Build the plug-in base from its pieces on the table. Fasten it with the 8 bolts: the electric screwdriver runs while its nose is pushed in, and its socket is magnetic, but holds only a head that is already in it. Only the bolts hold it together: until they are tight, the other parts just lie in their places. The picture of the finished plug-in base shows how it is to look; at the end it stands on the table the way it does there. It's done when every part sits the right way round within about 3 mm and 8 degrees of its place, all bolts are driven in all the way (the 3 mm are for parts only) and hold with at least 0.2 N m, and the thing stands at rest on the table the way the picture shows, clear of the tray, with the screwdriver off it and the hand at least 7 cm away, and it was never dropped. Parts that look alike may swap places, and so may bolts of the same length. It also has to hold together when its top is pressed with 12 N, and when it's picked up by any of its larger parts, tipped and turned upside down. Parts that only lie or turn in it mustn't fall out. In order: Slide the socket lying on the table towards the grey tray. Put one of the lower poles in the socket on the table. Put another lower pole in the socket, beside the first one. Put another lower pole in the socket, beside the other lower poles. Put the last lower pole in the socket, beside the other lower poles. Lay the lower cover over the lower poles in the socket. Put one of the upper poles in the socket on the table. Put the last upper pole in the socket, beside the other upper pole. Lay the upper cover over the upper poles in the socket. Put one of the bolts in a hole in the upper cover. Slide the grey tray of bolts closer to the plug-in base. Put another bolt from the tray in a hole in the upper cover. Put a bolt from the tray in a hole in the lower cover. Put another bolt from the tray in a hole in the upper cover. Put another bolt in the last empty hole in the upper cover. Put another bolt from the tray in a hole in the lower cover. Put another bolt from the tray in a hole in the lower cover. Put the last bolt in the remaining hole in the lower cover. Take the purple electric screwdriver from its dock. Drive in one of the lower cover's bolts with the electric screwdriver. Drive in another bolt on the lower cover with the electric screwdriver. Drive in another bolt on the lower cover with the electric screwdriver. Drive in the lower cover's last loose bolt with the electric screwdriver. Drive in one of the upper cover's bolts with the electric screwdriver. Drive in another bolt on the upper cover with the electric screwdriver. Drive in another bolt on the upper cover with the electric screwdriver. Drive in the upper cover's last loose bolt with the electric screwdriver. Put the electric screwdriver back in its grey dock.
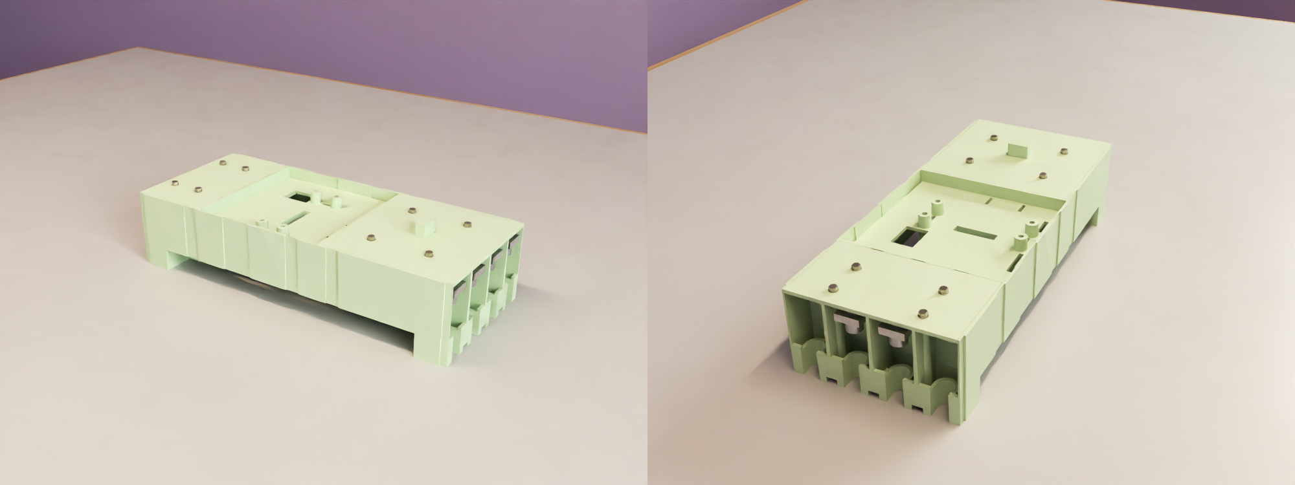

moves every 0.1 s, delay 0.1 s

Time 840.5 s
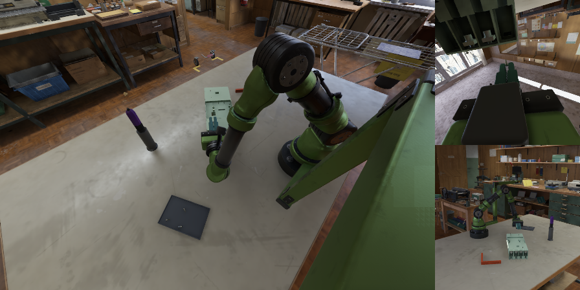C556 R500604352491502600400500491006e531530309

R502515502
R499512500
R499508500
hold
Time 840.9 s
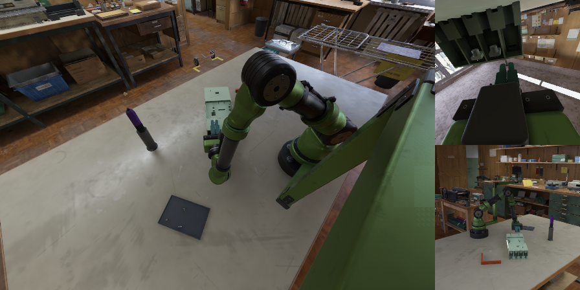C556 R501610353491498600400500491006e526536308

R500501500
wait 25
R499502500
R499503501
R500503501
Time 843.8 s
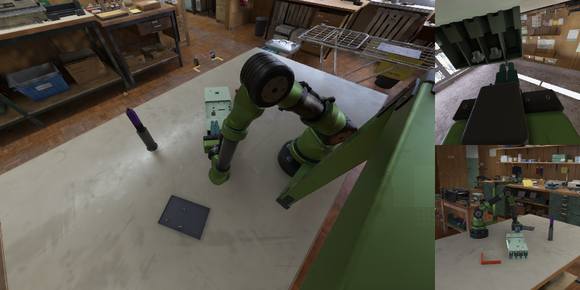C556 R501611353491499600400500491006e526537308

R500503501
R500503500
R500500500
hold
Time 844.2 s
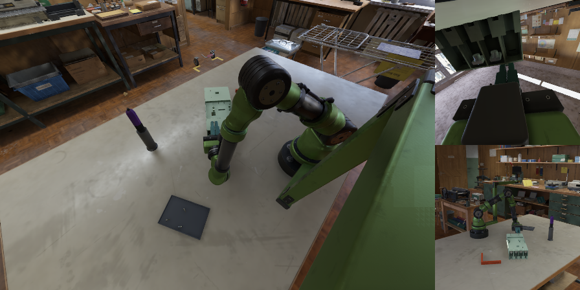C556 R501611353491498600400500491006e525538307

hold
hold
hold
hold
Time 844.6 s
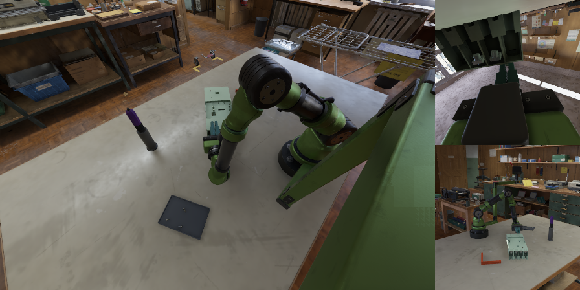C556 R501611353491499600400500491006e525538308

hold
hold
hold
hold
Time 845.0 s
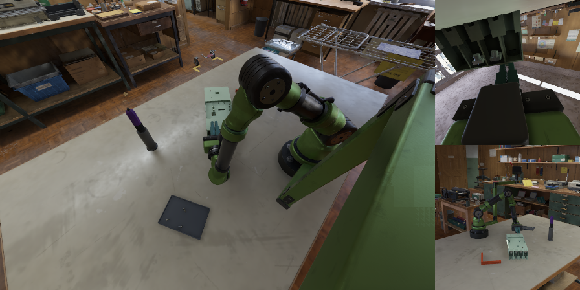C556 R501611353491499600400500491006e525538308

hold
hold
hold
hold
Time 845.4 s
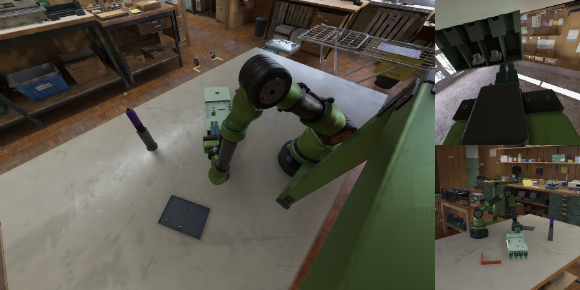C556 R501611353491499600400500491006e525538308

hold
hold
hold
hold
hold
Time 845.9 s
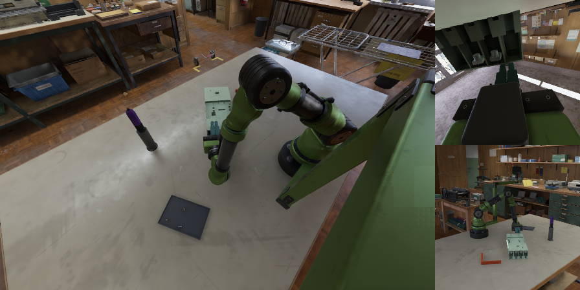C556 R501611353491499600400500491006e525538308

hold
hold
R500499500
hold
R501500500
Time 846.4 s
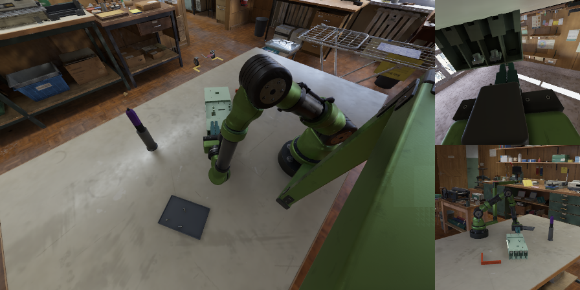C556 R501611353491499600400500491006e525537308

R501501500
R500501500
R499501500
hold
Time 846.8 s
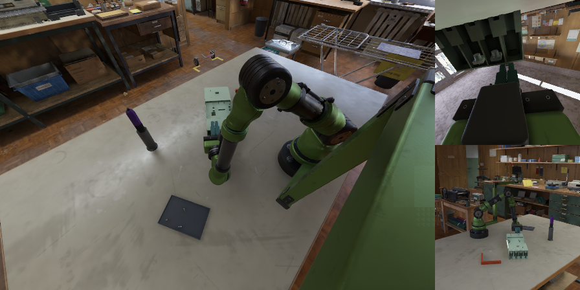C556 R501611353491499600400500491006e525538308

R499501499
hold
R500501499
hold
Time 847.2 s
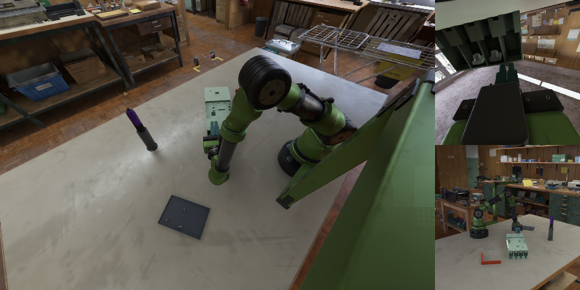C556 R501611353491498600400500491006e525538307

R501501500499500500500
R500501501
hold
R499501500
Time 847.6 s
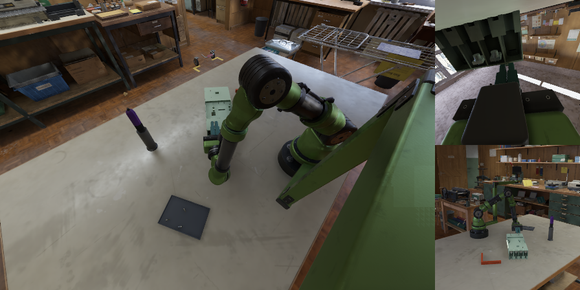C556 R501611353491499600400499491006e525538308

R500502500
R500503500
R500500500500500500500
hold
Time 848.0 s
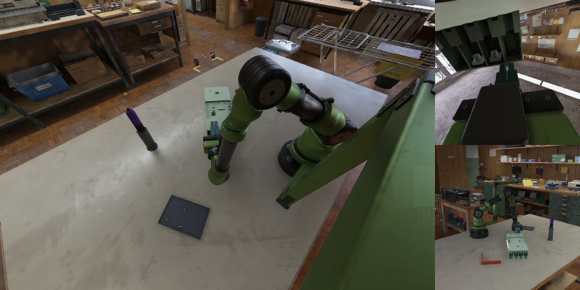C556 R501611353491498600400499491006e525538307

hold
hold
hold
hold
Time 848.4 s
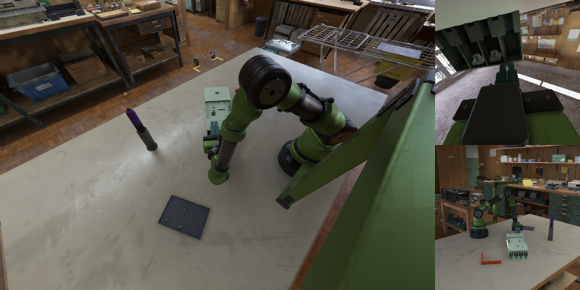C556 R501611353491499600400499491006e525538307

hold
hold
hold
hold
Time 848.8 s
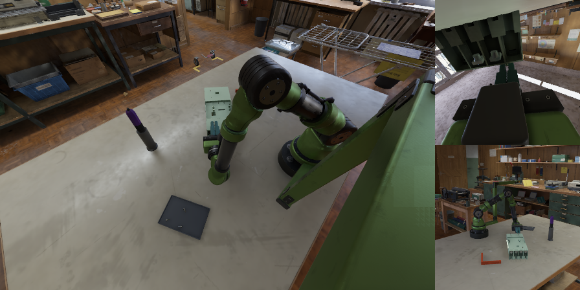C556 R501611353491499600400499491006e525538307

hold
hold
hold
hold
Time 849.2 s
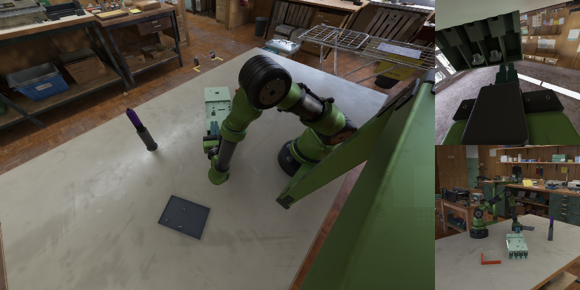C556 R501611353491499600400499491006e525538307

hold
hold
hold
hold
hold
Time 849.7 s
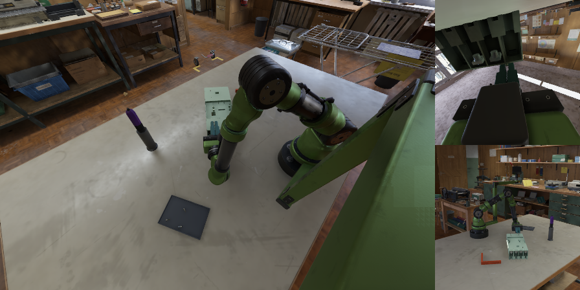C556 R501611353491499600400499491006e525538307

hold
hold
R501499499
Re500499506
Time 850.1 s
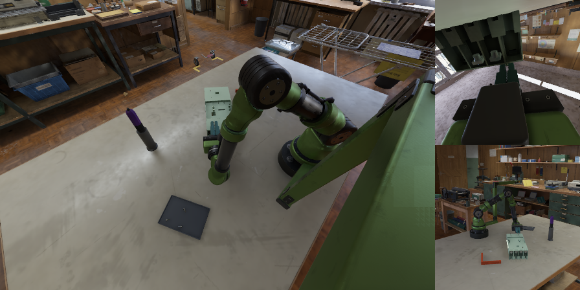C556 R501611353491499600400499491006e525538307

R501500500
hold
R499501501
hold
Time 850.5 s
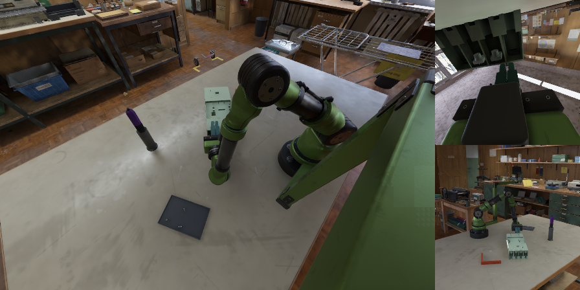C556 R501611353491499600400499491006e525538309

hold
hold
R500501499
hold
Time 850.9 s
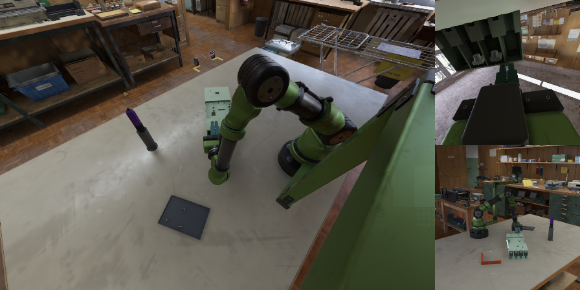C556 R501611353491499600400499491006e525538309

R501501499
hold
R501501500
R500501500
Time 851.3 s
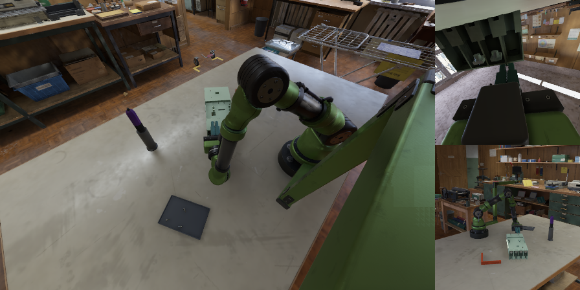C556 R501611353491498600400499491006e525538309

R499501500
hold
R499502499
hold
